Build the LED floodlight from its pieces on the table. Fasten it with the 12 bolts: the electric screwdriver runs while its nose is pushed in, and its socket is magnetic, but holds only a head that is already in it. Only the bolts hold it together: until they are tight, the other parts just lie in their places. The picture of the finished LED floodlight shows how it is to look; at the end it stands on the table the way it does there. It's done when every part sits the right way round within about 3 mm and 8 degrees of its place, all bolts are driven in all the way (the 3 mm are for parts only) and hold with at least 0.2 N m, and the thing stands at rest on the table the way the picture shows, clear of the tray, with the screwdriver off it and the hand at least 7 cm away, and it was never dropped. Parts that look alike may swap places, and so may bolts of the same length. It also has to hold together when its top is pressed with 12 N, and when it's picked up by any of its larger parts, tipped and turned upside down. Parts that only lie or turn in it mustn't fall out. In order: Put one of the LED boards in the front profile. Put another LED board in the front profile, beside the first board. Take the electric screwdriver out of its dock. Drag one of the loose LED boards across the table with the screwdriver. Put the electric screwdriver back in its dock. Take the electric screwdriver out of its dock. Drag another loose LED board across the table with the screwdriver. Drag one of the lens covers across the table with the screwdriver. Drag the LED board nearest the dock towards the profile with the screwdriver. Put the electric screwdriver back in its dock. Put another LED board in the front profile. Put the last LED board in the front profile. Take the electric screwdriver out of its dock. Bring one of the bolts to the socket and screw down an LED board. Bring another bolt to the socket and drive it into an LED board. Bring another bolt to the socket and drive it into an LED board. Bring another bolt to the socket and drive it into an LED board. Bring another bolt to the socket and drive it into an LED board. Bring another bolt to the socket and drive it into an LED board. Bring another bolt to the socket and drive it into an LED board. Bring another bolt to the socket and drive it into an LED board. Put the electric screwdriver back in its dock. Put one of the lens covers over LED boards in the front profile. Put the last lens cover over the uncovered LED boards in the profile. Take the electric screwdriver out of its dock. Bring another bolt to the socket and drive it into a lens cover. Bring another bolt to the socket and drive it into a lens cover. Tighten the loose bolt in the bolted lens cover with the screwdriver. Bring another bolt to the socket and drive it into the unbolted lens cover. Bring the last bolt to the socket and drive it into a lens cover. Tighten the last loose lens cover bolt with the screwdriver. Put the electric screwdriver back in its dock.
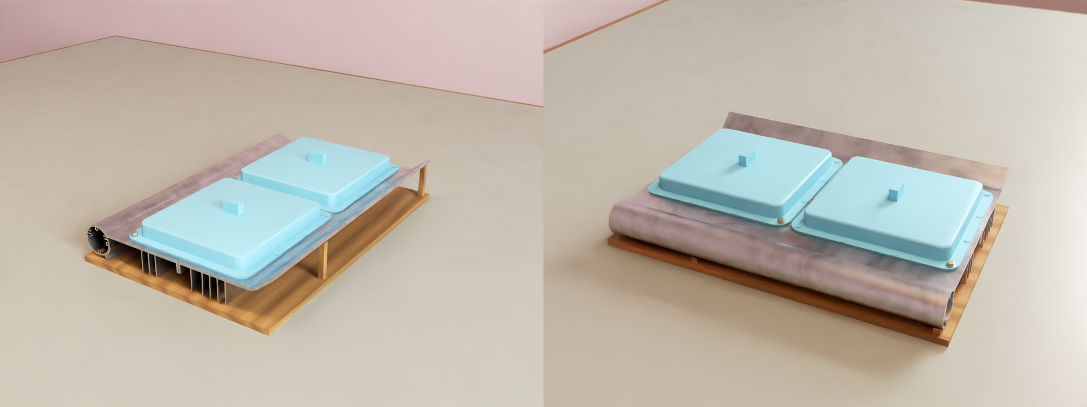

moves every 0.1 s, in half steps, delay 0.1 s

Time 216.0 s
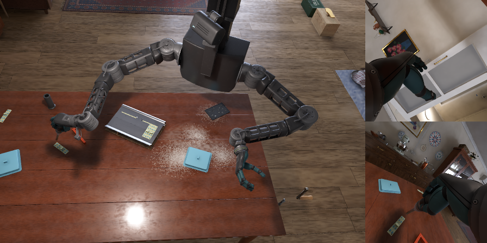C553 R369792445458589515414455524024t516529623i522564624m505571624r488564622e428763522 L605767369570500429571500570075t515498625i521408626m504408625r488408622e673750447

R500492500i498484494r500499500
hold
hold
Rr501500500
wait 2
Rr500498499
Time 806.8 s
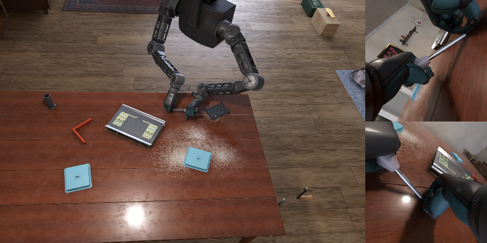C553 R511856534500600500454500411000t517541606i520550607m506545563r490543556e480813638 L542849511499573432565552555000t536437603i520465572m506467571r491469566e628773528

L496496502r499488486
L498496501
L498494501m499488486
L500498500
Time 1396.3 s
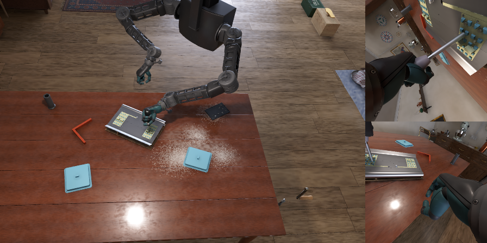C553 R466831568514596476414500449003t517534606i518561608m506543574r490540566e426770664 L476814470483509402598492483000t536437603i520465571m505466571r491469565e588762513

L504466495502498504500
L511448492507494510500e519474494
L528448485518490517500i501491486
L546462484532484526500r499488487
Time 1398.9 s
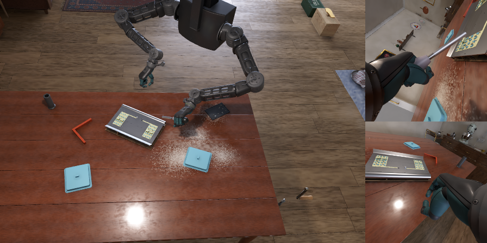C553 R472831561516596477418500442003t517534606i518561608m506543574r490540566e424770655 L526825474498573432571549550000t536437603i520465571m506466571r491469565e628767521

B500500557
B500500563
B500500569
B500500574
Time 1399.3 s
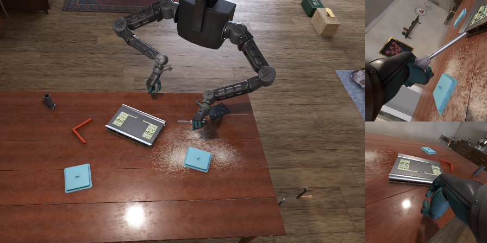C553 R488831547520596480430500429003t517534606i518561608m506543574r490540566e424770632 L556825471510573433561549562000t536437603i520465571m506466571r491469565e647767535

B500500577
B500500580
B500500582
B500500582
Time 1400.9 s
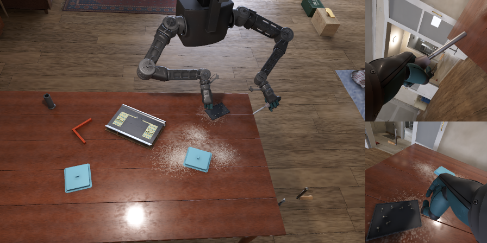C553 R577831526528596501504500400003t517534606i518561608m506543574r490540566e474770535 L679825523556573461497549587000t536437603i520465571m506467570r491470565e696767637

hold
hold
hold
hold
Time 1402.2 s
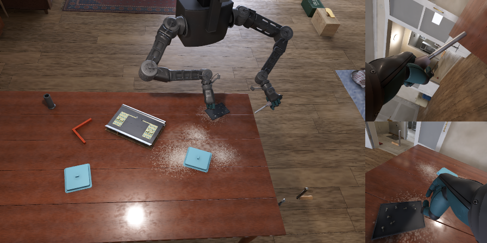C553 R578831526528596501505500400003t517534606i518561608m506543574r490540566e475770534 L681825524556573461496549587000t536437603i520465571m506466571r491469565e696767638

hold
Li502491485r499488487
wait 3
Lr498488487
hold
R500498500
R502484499
R502474499
R499504498500502500500
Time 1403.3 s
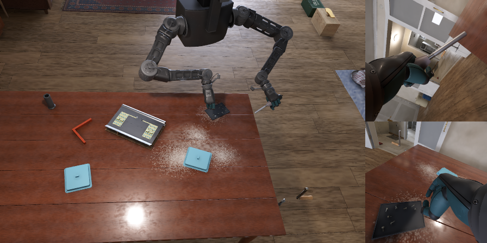C553 R579829526528596501505500400003t517534607i518561608m506543574r490540566e475769534 L681825524556573461496549587000t536437603i520465571m506466571r491470565e696767638

R495548498
R492578502500502500500e502528508
R490586503500502500500
R494572501
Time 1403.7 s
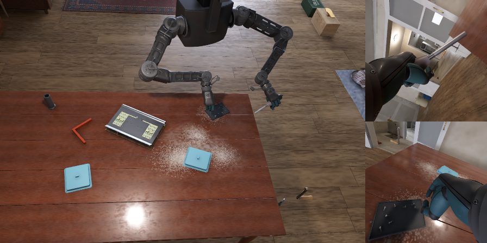C553 R578838526527596501504500400003t517534606i518561608m506543574r490540566e475773535 L681826524556573461496549587000t536437603i520465571m506466571r491470565e696767638

R496554500
R497528499
R499508498 Li501491486r499488487
hold
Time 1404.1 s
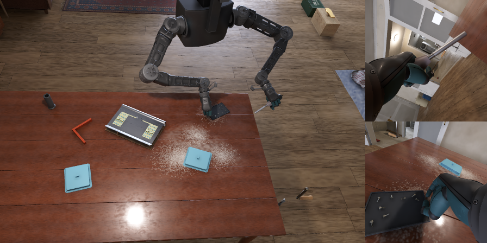C553 R576850526528596501503500400003t517534606i518561608m506543574r490540566e476778537 L681825524556573461496549587000t536437603i520465571m506466571r491470565e696767638

hold
hold
hold
hold
Lm499487488
hold
hold
hold
Lr500488487
hold
Lm500487489
hold
hold
hold
hold
Lr499488486
hold
hold
Lm500487489
hold
hold
Lr498488487
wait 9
Lr499487487
hold
hold
R513506500
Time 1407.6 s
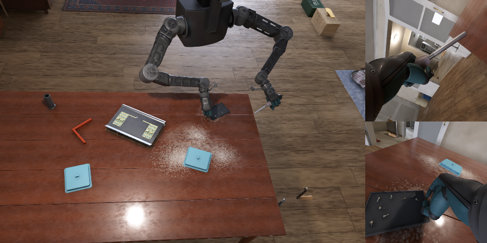C553 R577850526528596501503500400003t517534606i518561608m506543574r490540566e476778537 L681825524556573461496549587000t536437603i520465571m505466571r491470565e696767638

R529514498
R531516499e533510494
R522516499
R512518501 Lm501487489
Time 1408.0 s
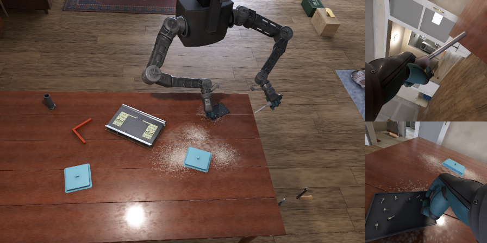C553 R582852526528596501503500400003t517534606i518561608m506543574r490540566e482780536 L681825524557573461496549587000t536437603i520465571m505466571r491470565e696767638

R504520503
R501512502
Lr499487487
R499504498
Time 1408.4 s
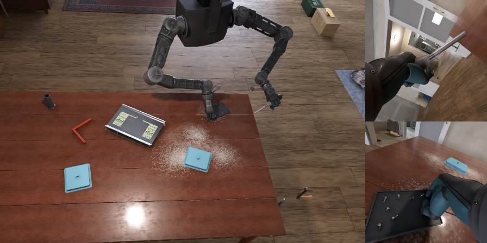C553 R583855526528596501503500400003t517534606i518560608m506543574r490540566e483782536 L681825524556573461496549587000t536437603i520465571m506466571r491470565e696767638

Ri500499500 Lm500487489
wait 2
Rt500500501i499500501 Li502491486m499487489
Rt500504501i500495501
hold
Ri501495500
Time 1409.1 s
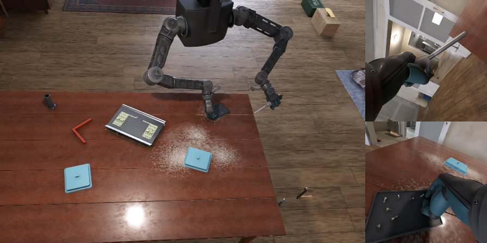C553 R583855526528596501503500400000t518536606i518557608m506543574r490540566e482782536 L681825524556573461496549587000t536437603i520465571m505466571r491470565e696767638

R499504503t500502500i501495500
hold
Rt500498499i500499499
Rt500502499i500497498m500500498r500500498
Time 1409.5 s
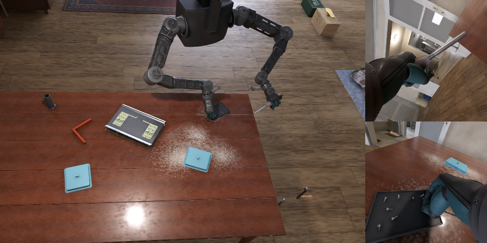C553 R583855526528596501503500400000t518538606i519552608m506544574r490540566e483782536 L681825524556573461496549587000t536437603i520465571m505466571r491470565e696767638

Rm500500497r500500497
R500500500m500500497r500500497 L500498500
R499496498m500500497r500500497
R499488498m500500497r500500497 Lm500487488
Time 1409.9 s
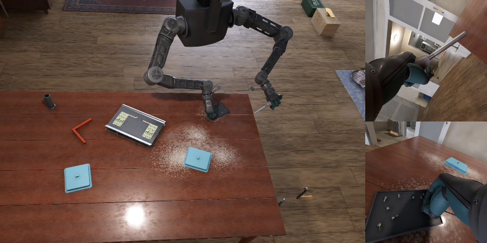C553 R583855526528596501503500400000t518539605i519551607m506544571r490540563e483782536 L681825524556573461496549587000t536437603i520465571m505466571r491470565e696767638

R500480500i500498499m500500497r500500497 Li501491486
R502478499t500502499m500500497r500501498
R502480499
R500486500r500501499
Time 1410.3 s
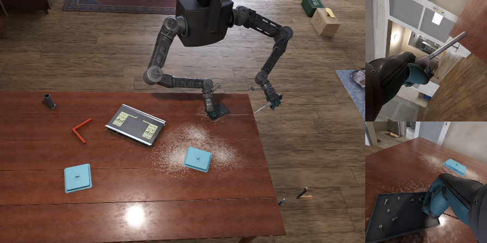C553 R582851526528596501503500400000t518539606i519551607m506544567r490541560e482780536 L681825524556573461496549587000t536437603i520465571m505467570r491470565e696767638

hold
R500498500
hold
Lm500487489
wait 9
R500492500e502490495
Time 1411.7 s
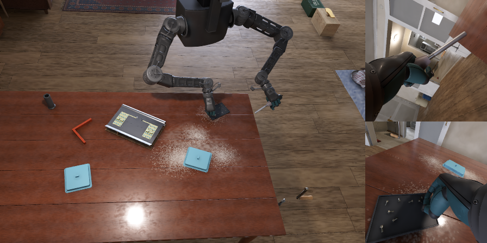C553 R582850526528596501503500400000t518539606i519551607m506544566r490542559e481780536 L681825524556573461496549587000t536437603i520465571m506467571r491470565e696767638

R498474501t500499500i500502500m500500502r500500502
R491456500499500507500t500496501i499507501m500500505r500499505
R478442505500500525500t500495501i499509501m500500504r500499506
R467440511499500537500r500499505
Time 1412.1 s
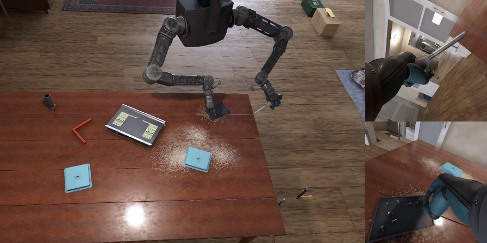C553 R579842527520598500503500400000t518536606i519557608m506544570r490541564e482775534 L681825524556573461496549587000t536437603i520465571m506467571r491470565e696767638

R466448514499500537500m500500502e523466483
R472464511499500528500m500500502
R487484505500500516500m500500502
R496496502m500500502
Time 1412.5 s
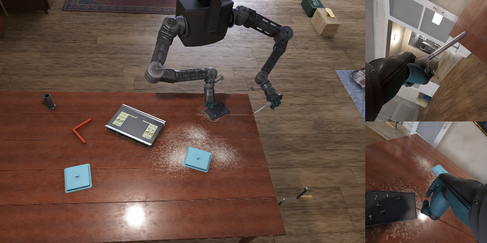C553 R573834529501600500503500400003t518534607i518560608m506543572r490540566e484771532 L681825524556573461496549587000t536437603i520465571m506467571r491470565e696767638

hold
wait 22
Li502491486
Lr498487488
hold
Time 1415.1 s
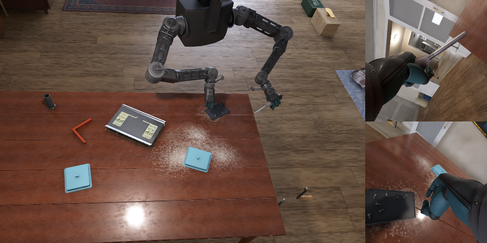C553 R573834529500600500503500400003t518534607i518560608m506543574r490540566e485770531 L681825524556573461496549587000t536437603i520465571m506466571r491469565e696767638

hold
hold
hold
hold
Lr499488487
hold
hold
hold
hold
hold
hold
Li501491486
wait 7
Lr499488486
hold
hold
hold
hold
R500492500
R500474500 Lr500488487
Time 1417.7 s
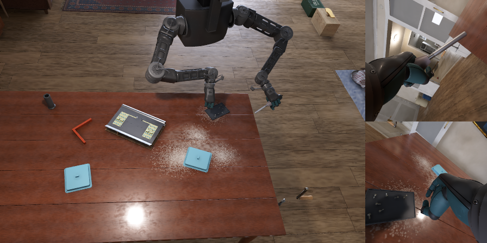C553 R573833529500600500503500400003t518534607i518560608m506543574r490540566e485770531 L681825524556573461496549587000t536437603i519465571m505466571r491470565e696767638

R500472500502492508500
R497492504507474526500
R495512507512456543500
R494524510514446551500e540476485
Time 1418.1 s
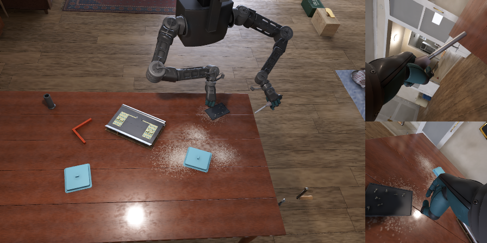C553 R572831530482598503520507402003t518534607i518560608m506543574r490540566e488767530 L681825524556573461496549587000t536437603i520465571m506466571r492469565e696767638

R493528508515442553500 Lr499488487
R491526509518440554500
R491520509521440552500
R492518507523440551500 Lm500487488
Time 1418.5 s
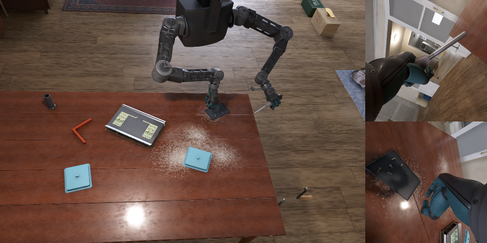C553 R568836532444583499552534422003t518534607i518560608m506543574r490540566e497763527 L681825524556573461496549587000t536437603i520465571m506466571r491469565e696767638

R495514503524440548500e546482496
R497512504527438547500
R498508501528438544500 Lr498488487
R500508500530438543500
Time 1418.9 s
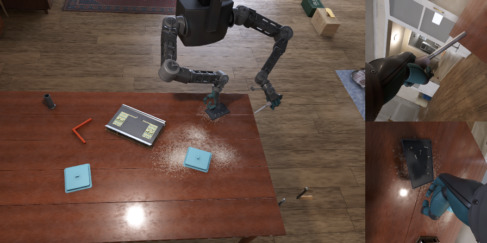C553 R567838532424564484562563453003t518534607i518560608m506543574r490540566e505760527 L681825524556573461496549587000t536437603i520465571m506467570r491469565e696767638

R502506499532438542500
R504504495534436541500
R508504493534436538500
R511504494536438537500e541494505
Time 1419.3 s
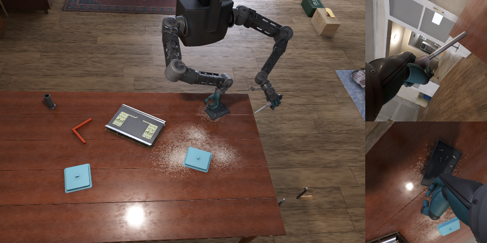C553 R567838530421544457547588505003t518534607i518560608m506543574r490540566e516759527 L681825524556573461496549587000t536437603i520465571m506467570r491470565e696767638

R515502494540438535500
R519502492541438534500
R519504494542438532500
R520506496546438530500
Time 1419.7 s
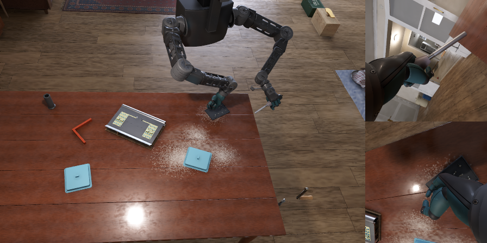C553 R572839528436542436512588546003t518534607i518560608m506543574r490540566e524759529 L681825524556573461496549587000t536437603i520465571m506467570r491470565e696767638

R523504497547438527500 Lr499488487
R527506499548438526500 Li502491486
R528506501549438523500e536502512 Lm499487489
R531508503551440522500
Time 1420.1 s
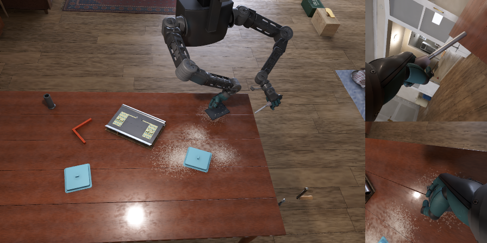C553 R577841528455554429474568568003t518534607i518560608m506543574r490540566e529761531 L681825524556573461496549587000t536437603i520465571m506467570r491470565e696767638

R533508502552440520500
R533510507553440519500 Lm500487489
R534510509554442516500
R534510513555442513500
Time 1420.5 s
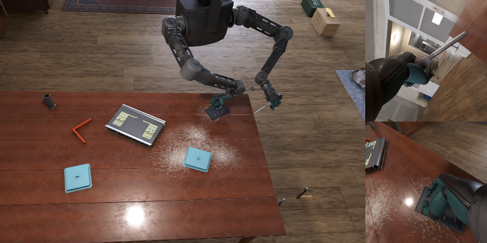C553 R586844530478578442431529566003t518534607i518560608m506543574r490540566e538763535 L681825524556573461496549587000t536437603i520465571m505466571r491470565e696767638

R536508517556444511500
R536506519555446509500
R528512519544456506500e519520515
R516524512526474502500e508534514
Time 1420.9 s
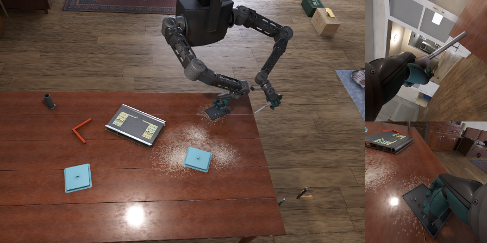C553 R593846535489595470409503541003t518534607i518560608m506543574r490540566e543766538 L681825524556573461496549587000t536437603i520465571m505466571r491470565e696767638

R506526506512490501500 Lr500487487
R503514501503496501500e501518506
hold
Li501491486
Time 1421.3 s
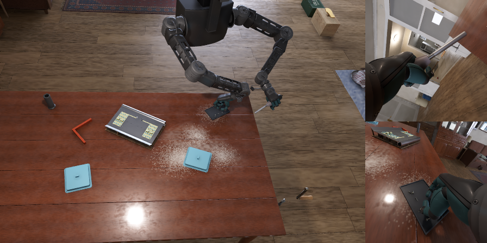C553 R594850536490596474407500536003t518534607i518560608m506543574r490540566e543771540 L681826524556573461496549587000t536437603i520465571m505466571r492469565e696767638

hold
R500500500 Lr499488487
hold
hold
Lm500487489
Lr498488487
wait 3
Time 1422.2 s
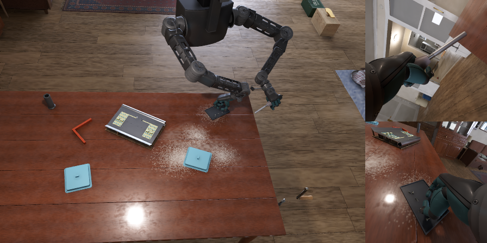C553 R594850536490596474407500536003t518534607i518560608m506543574r490540566e543771540 L681825524556573461496549587000t536437603i520465571m506467570r492469565e696767638

hold
hold
hold
hold
hold
hold
hold
Lr499488487
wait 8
Lr500487487
hold
hold
hold
Lm501487488
Lr499488487
hold
hold
Lr498488487
Lm499487489
hold
hold
hold
R498502492
R493508479
R491514471
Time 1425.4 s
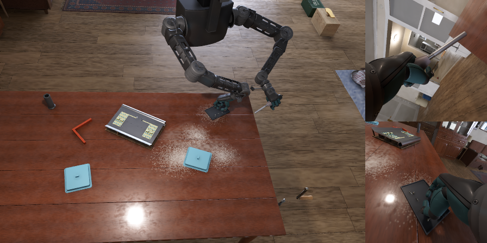C553 R593851534490596474407500536003t518534607i518560608m506543574r490540566e543771539 L681825524556573461496549587000t536437603i520465571m505467571r491470565e696767638

R492516473 Li502491486
R495516482
R500518491
R502516499e499516507
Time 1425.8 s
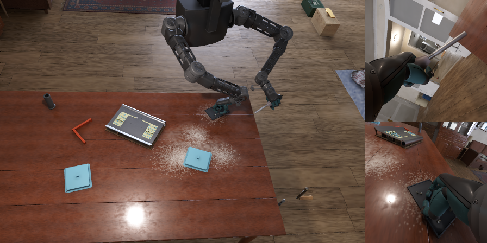C553 R592854529490596474407500536003t518534607i518560608m506543574r490540566e542772540 L681825524556573461496549587000t536437603i520465571m505467571r491470565e696767638

hold
R500504500
Lr499487487
Rt499499500
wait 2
Rt499504500i500495500
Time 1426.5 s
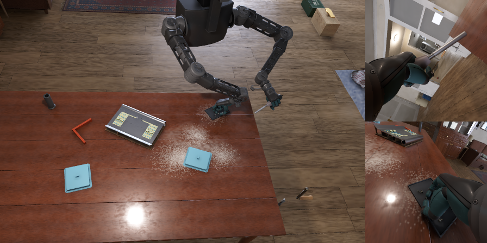C553 R592855529490596474407500536003t518534606i518560608m506543574r490540566e542774540 L681825524556573461496549587000t536437603i520465571m505466571r491469565e696767638

hold
Ri500495500 Li501491486
Ri500496500
Ri500496500
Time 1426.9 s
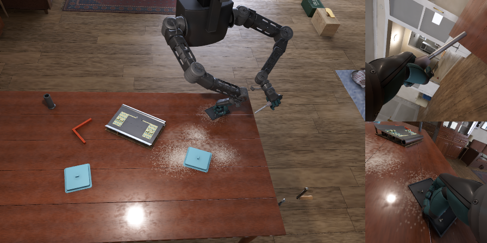C553 R592855529490596474407500536000t517537606i519555608m506543574r490540566e542774540 L681825524556573461496549587000t536437603i520465571m505466571r491469565e696767638

Rt500499500i500499500
Ri500499499r500500499
Rt501502499i501497499m500500497r500500497
R501500502
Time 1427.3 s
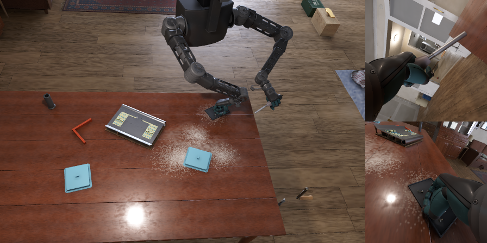C553 R592855529490596474407500536000t517537605i519553607m506543574r490540566e542774540 L681825524556573461496549587000t536437603i520465571m505466571r491469565e696767638

R501496502m500500497r500500497 Lm501487488
R501490502m500500497r500500497
R500482500t500502500i500498499m500500497r500500497
R497478499m500500497r500501498
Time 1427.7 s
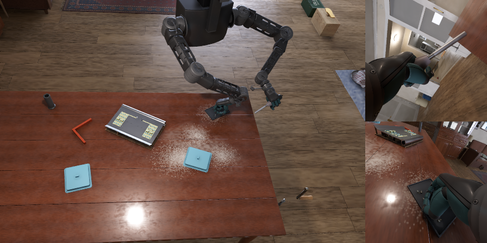C553 R592853530490596474407500536000t518538605i520551607m507544569r490540561e542773540 L681825524556573461496549587000t536437603i520465571m506467570r491470565e696767638

R499480498r500501498 Lm500487489
R499484498t500503499i500497499
Rm500501499r500501499
R500498500
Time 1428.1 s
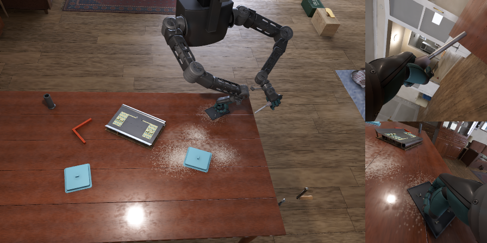C553 R592850530490596474407500536000t518538606i519551608m507544567r490541559e541772539 L681825524556573461496549587000t536437603i520465571m506466571r491470565e696767638

Lm499487489
hold
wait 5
Ri501497498
hold
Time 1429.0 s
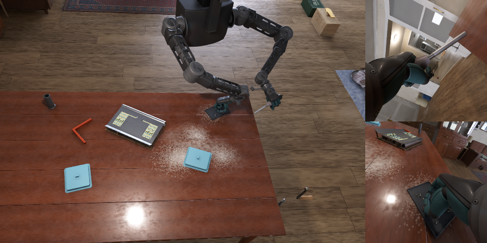C553 R592850530490596474407500536000t518538606i519551608m507544566r490542559e541772539 L681825524556573461496549587000t536437603i519465571m505466571r491469565e696767638

hold
Lm500487488
hold
Li502491486
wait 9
R502498499499502498500 Li501491486
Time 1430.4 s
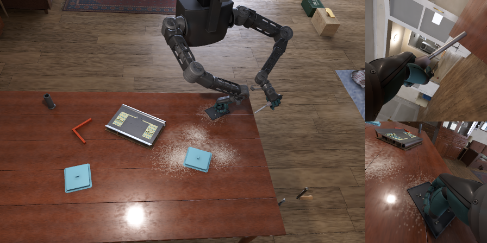C553 R592850530490596474407500536000t518539606i520551608m507544566r490542559e541772539 L681825524556573461496549587000t536437603i520465571m505467570r491469565e696767638

R503488496495508496500
R504478495487514493500
R509472491475530487500
R513470486462548480500
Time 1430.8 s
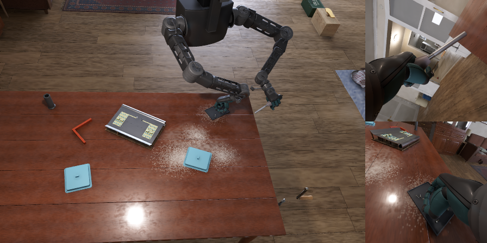C553 R593846528492593465412510547000t518539606i520551608m507544566r490542559e539770537 L681825524556573461496549587000t536437603i520465571m505467570r491469565e696767638

R514472483457558475500 Lm500487489
R516476487458562473500e484486488
R516486487461566474500
R514494488462568473500
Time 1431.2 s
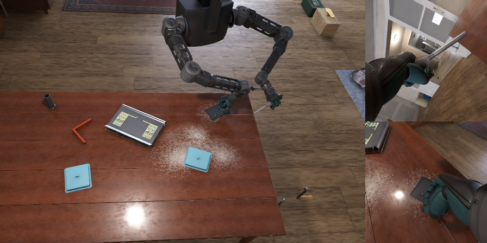C553 R596841525488582444440539570000t518539606i520551608m507544566r490542559e536768535 L681825524556573461496549587000t536437603i520465571m505466571r491469565e696767638

R513500491464568472500
R513500491468568470500
R516502491472570470500
R515500490474572469500e483504493
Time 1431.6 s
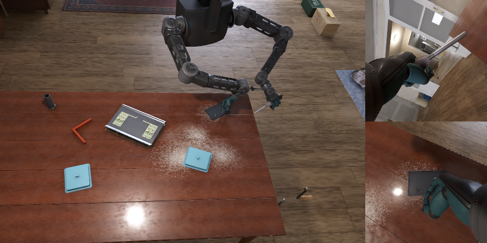C553 R598840522473571435490565575000t518539606i520551608m507544566r490542559e532769534 L681825524556573461496549587000t536437603i520465571m505466571r491469565e696767638

R517500493478572468500
R519500492480572468500
R520500491484572466500
R523500492485572465500
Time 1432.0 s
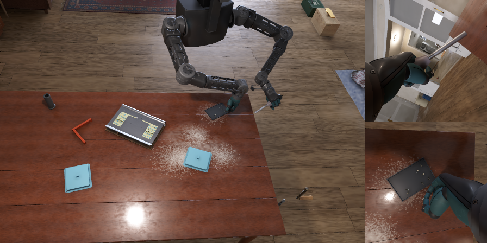C553 R601840521455569443543572554000t518539606i520551608m507544566r490542559e529771533 L681825524556573461496549587000t536437603i520465571m505466571r491469565e696767638

R522498490490572465500
R524496489492572464500e478510498
R526496486495572462500
R528498485497572461500
